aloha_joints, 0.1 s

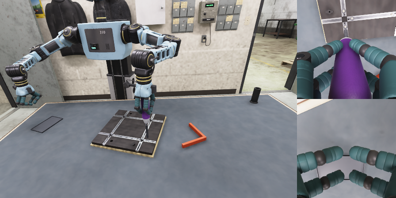R joints 33 64 -45 101 -113 86 33, 445 -350 106, 0 0 -100, -100 8 0, 6, tips 19 -11 109, 19 11 109, -19 11 109, -19 -11 109. L joints 64 63 -63 82 79 -93 9, 506 406 195, -3 -2 -100, -99 12 3, 7, tips 21 11 129, 19 -13 130, -19 -8 129, -19 10 129. Torso joints 738. Base. Camera 1052 589 548, -85 -26 -46, -27 96 -5
[1.121, 1.093, -1.101, 1.425, 1.386, -1.623, 0.166, 0.07, 0.021, 0.011, 0.129, 0.019, -0.013, 0.130, -0.019, -0.008, 0.129, -0.019, 0.010, 0.129, 0.584, 1.110, -0.789, 1.757, -1.974, 1.499, 0.581, 0.05, 0.019, -0.011, 0.109, 0.019, 0.011, 0.109, -0.019, 0.011, 0.109, -0.019, -0.011, 0.109, 0.738, 0.000, 0.000, 0.000]

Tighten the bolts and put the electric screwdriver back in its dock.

[1.099, 1.085, -1.107, 1.430, 1.380, -1.596, 0.176, 0.00, 0.019, -0.001, 0.124, 0.019, 0.008, 0.120, -0.019, 0.008, 0.120, -0.019, -0.008, 0.120, 0.583, 1.111, -0.788, 1.758, -1.973, 1.498, 0.581, 0.06, 0.019, -0.011, 0.109, 0.019, 0.011, 0.109, -0.019, 0.011, 0.109, -0.019, -0.011, 0.109, 0.738, 0.000, 0.000, 0.000]
